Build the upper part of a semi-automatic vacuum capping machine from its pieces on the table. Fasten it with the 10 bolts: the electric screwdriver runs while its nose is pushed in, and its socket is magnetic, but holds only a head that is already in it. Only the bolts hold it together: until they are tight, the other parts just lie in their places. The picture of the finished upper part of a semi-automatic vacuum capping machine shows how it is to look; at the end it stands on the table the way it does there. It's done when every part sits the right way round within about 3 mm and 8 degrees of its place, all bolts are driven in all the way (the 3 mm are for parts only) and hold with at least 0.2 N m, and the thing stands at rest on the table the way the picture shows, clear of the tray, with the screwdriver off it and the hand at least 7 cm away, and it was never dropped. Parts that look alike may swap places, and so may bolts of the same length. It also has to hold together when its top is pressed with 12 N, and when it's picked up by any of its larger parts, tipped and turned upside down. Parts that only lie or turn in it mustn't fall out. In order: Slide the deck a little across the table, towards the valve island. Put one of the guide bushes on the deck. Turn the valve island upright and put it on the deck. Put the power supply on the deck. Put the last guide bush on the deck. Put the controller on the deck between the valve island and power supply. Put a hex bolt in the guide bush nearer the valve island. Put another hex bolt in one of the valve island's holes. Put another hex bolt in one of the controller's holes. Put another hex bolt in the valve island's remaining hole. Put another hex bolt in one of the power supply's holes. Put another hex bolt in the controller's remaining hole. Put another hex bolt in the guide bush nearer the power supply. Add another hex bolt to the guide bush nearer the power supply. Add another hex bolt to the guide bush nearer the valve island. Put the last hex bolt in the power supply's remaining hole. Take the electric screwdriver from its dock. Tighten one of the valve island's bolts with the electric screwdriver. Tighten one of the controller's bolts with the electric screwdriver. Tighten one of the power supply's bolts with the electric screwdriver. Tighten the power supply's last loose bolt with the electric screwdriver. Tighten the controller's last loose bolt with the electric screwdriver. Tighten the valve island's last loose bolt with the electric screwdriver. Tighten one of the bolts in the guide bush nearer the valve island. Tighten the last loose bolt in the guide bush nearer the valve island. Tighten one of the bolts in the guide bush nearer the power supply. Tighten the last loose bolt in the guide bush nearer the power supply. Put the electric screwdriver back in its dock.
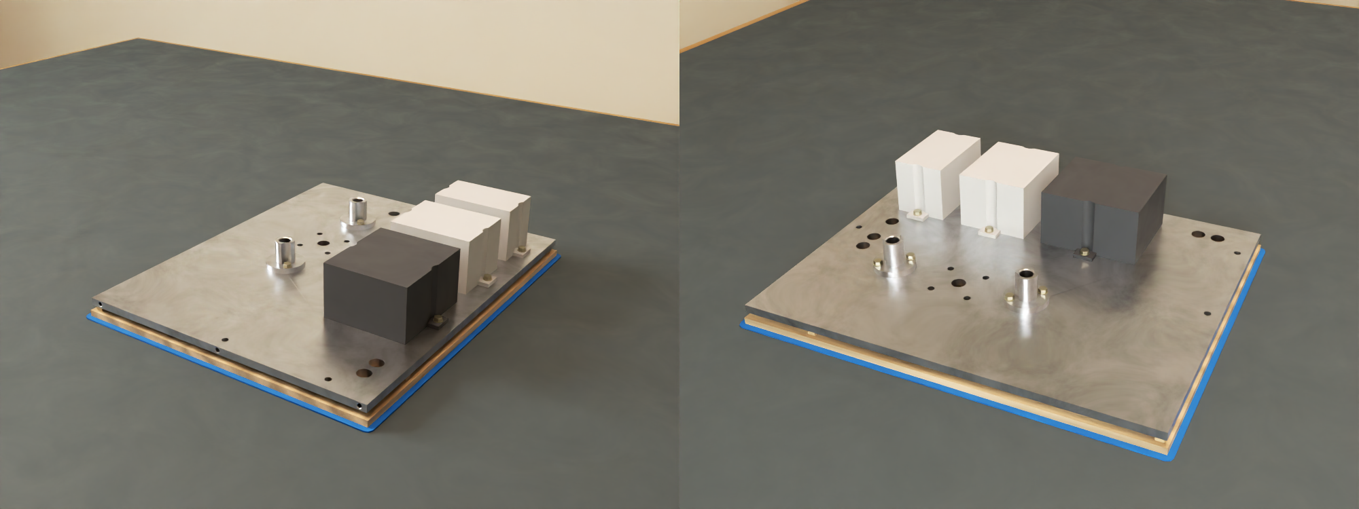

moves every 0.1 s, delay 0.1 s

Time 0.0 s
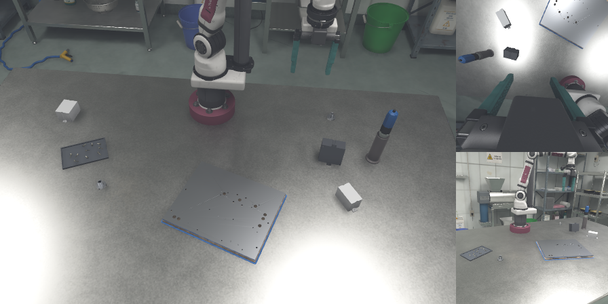C549 R553661457501600499400501509080

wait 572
R499501499
R495504496
R490508492500501500500
R484514486500502500500
R477519481500503500500
R471523476500503500500
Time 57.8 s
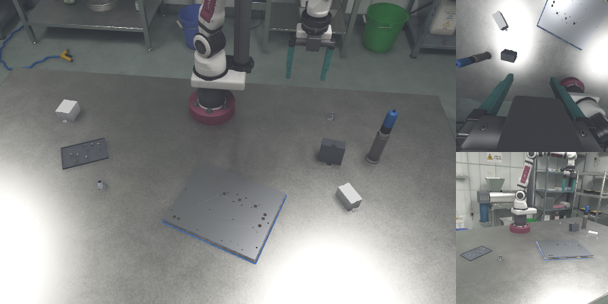C549 R547666452501600499401501511080

R468526472499504500497
R466527472499504501500
R466527473499504501489
R468527472499504501500
R469527471499503501488
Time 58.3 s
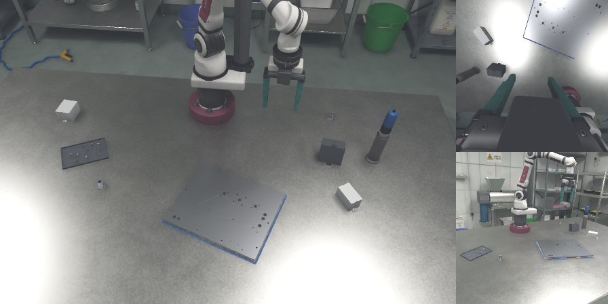C549 R530680438501600500402501518069

R468528472499503501500
R466528473499504501488
R467527473499504501500
R468525473499504501488
R468525473499504501500
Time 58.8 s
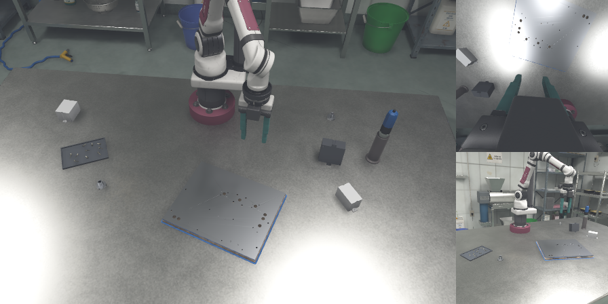C549 R513695422501600500403501525038

R468526472499503501488
R468526471499503501500
R468527472498504501489
R467528473498504501500
R466529473499504501496
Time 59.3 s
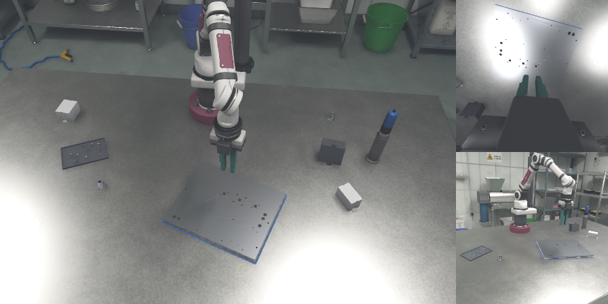C549 R495710407501600500405501532010

R466529472499504501500
R466528471499503501495
R466527471499503501500
R467526472498504501500
R469526474498504501500
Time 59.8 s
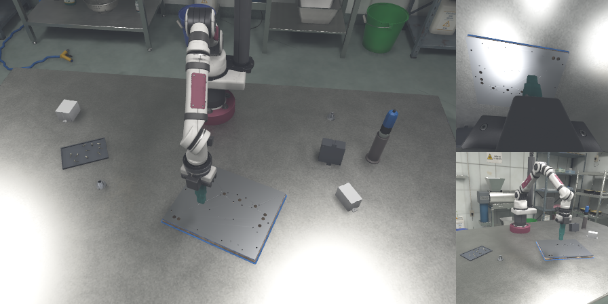C549 R477725392500600501408500538000

R473526477498503501500
R479526482499502501500
R486524487
R493522492498501500500
R498518496
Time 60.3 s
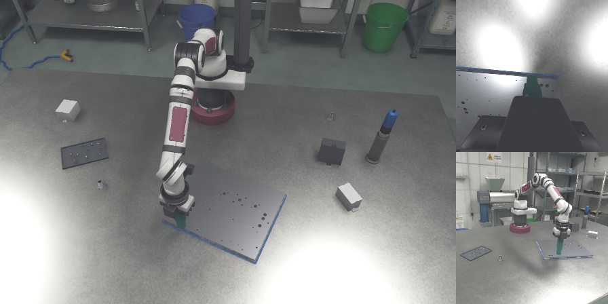C549 R465740383500600500409500542000

R500512498
R500508499
hold
hold
hold
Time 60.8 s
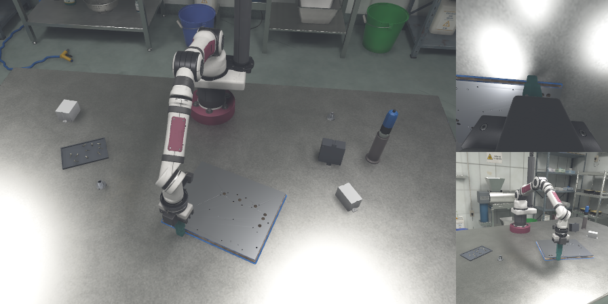C549 R465744382500600499410501543000

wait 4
R500500501
R501500502
R502500503
R502500504
R501500503
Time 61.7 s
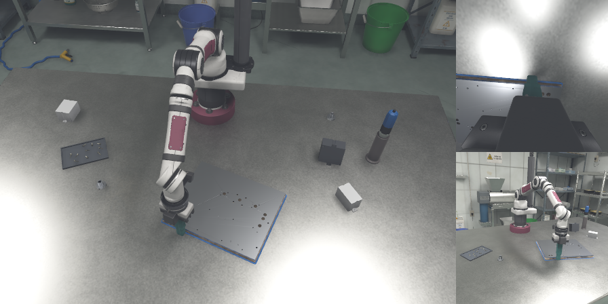C549 R466744383500600498409501542000

R501500503
R502500504501500500500
R500500500501500500500
hold
hold
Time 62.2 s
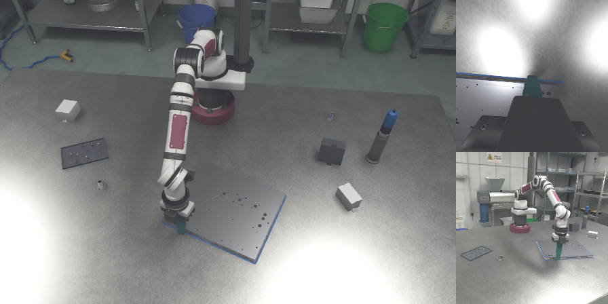C549 R466744383500600498409500542000

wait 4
R500500501
hold
R501500502
R502500503
R503500504
R503500505
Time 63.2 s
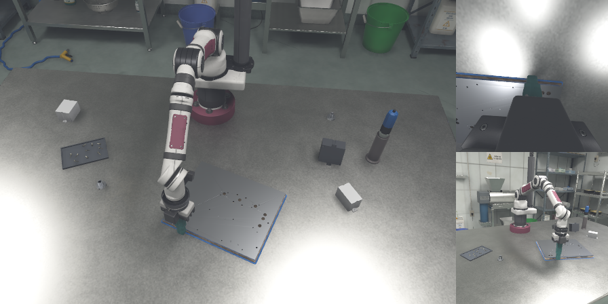C549 R466744383499600498409500542000

R503499506
R503498506
R503497506
R503496506
hold
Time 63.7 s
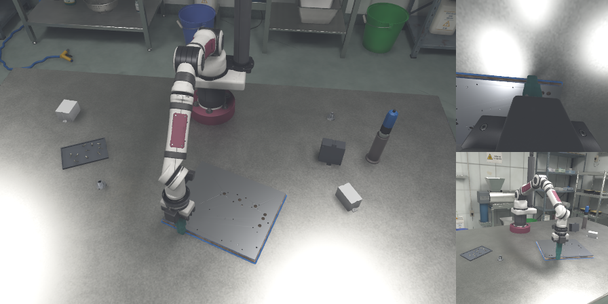C549 R466744384499600497409500542000

R504495506
hold
hold
R504499506
R504500506
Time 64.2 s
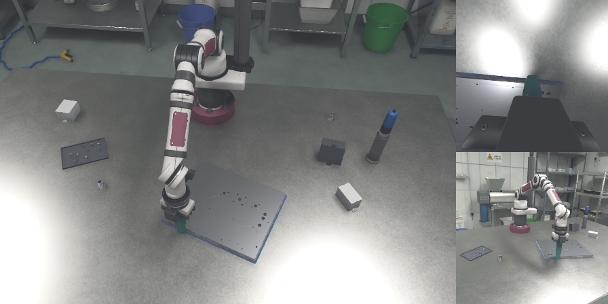C549 R466743384499600497409500542000

R503501504
R503503504
R503503505
R504503506
R504503507
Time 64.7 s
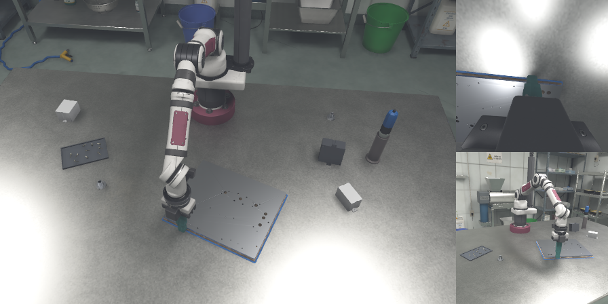C549 R467743385499600497409500542000

R504503507
hold
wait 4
R503503504
R503503505
R504503507
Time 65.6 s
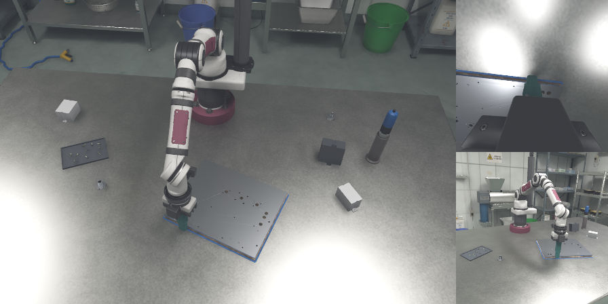C549 R467743386499600497409500542000

R506503510
R507503513
R508503516
R509502516
R510502517
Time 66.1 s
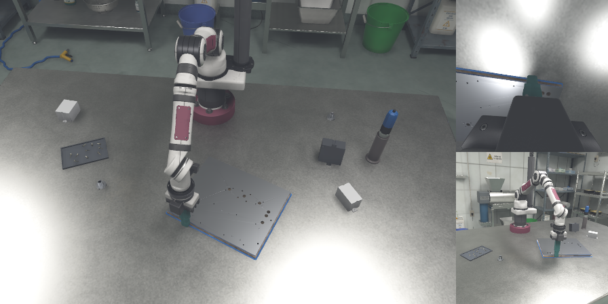C549 R469744391499600497409500542000

R509502517
R509502517
R509501517
R509501516
R508501513
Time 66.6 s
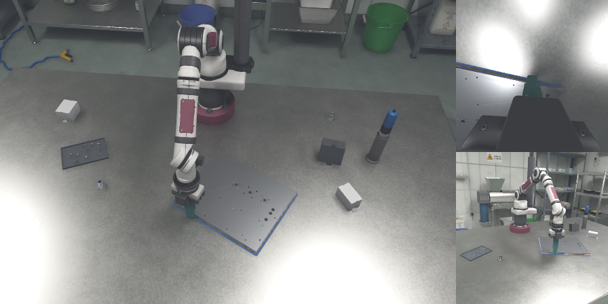C549 R472744397499600497409500542000

R507501511
R505502508
R504502506
hold
hold
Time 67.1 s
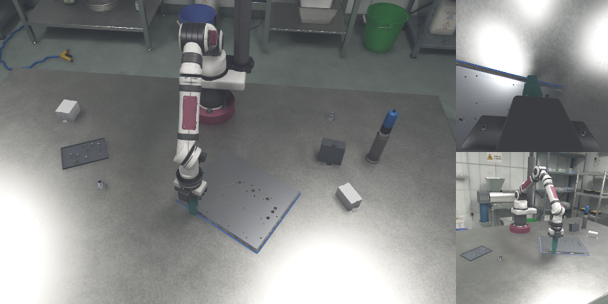C549 R473744399499600497409500542000

hold
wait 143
R501501502
R501501500
R500501498
R499499496
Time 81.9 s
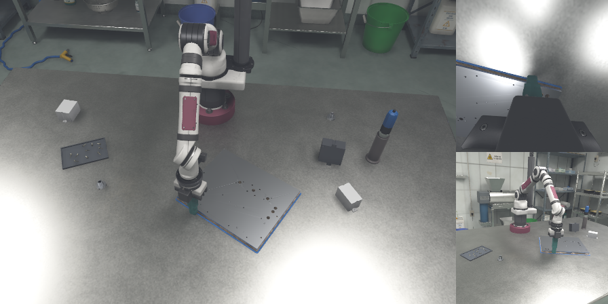C549 R473744399500600499409500542000

R498496495
R498494496
R498492498
R499491499
R500491499
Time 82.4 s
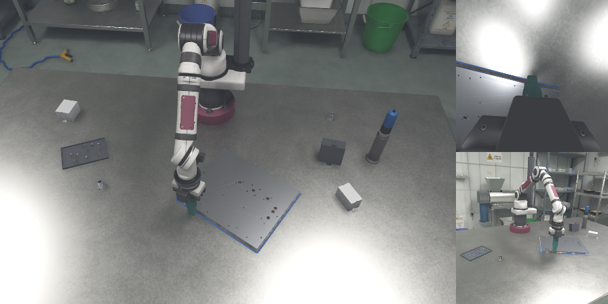C549 R473740397500600499409500542000

R500490500
R498491501501499500500
R492492503500496500500
R483493506500492500500
R473495510500488500514
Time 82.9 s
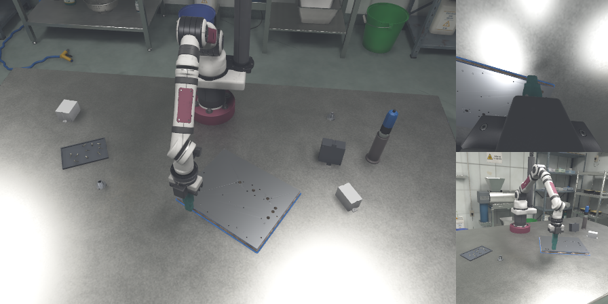C549 R469736399500600499407500536000

R464497515500484500506
R457498518501480501509
R453499518501478501500
R452499518500478501511
R452499519500478501500
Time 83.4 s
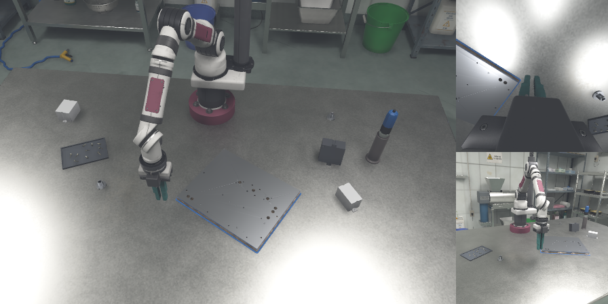C549 R445735407500600498400500500017

R452500520501478501509
R450500519501478501500
R449500518500478501506
R449499518500478501500
R451499518500478501500
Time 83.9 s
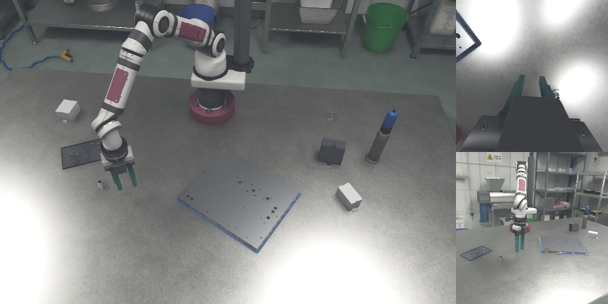C549 R418734417501600499409501459032

R455500517500479501500
R461501515500482501500
R470503511500486502500
R480505507501491502505
R489506503501496501500
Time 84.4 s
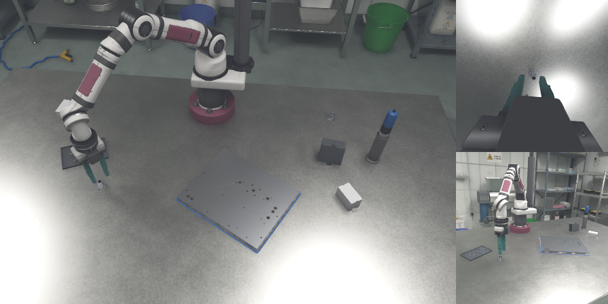C549 R399735424501600500425500434032

R496507501
R500505500
R500502500499500501497
hold
R500500499500500500500
